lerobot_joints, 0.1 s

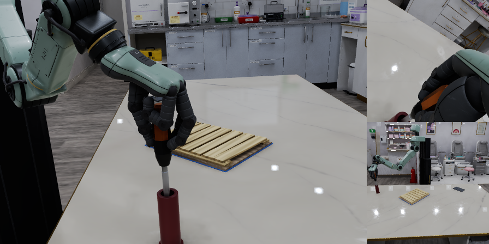R joints -7 44 83 23 -95 -29, 759 174 222, 1 2 -100, 71 70 2, 19, tips 20 37 148, 30 72 149, 8 77 149, -14 51 67. Torso joints 587. Base. Camera 1287 -96 445, -82 48 -32, 52 85 -5
{"j1.pos": -6.5, "j2.pos": 44.1, "j3.pos": 82.6, "j4.pos": 22.7, "j5.pos": -94.9, "j6.pos": -29.5, "grip.pos": 16, "thumb_x.pos": 19.6, "thumb_y.pos": 36.6, "thumb_z.pos": 148.2, "index_x.pos": 30.3, "index_y.pos": 72.2, "index_z.pos": 149.2, "middle_x.pos": 8.2, "middle_y.pos": 76.6, "middle_z.pos": 149.1, "ring_x.pos": -14.1, "ring_y.pos": 51.5, "ring_z.pos": 67.4, "t1.pos": 586.6, "forward.pos": 0.0, "left.pos": 0.0, "turn_left.pos": 0.0}

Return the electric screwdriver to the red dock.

{"j1.pos": -6.5, "j2.pos": 42.4, "j3.pos": 81.9, "j4.pos": 22.6, "j5.pos": -92.6, "j6.pos": -30.4, "grip.pos": 3, "thumb_x.pos": 23.1, "thumb_y.pos": 74.6, "thumb_z.pos": 132.1, "index_x.pos": 28.1, "index_y.pos": 57.6, "index_z.pos": 144.2, "middle_x.pos": 7.3, "middle_y.pos": 54.6, "middle_z.pos": 138.5, "ring_x.pos": -14.2, "ring_y.pos": 51.5, "ring_z.pos": 67.4, "t1.pos": 586.7, "forward.pos": 0.2, "left.pos": 0.0, "turn_left.pos": 0.0}
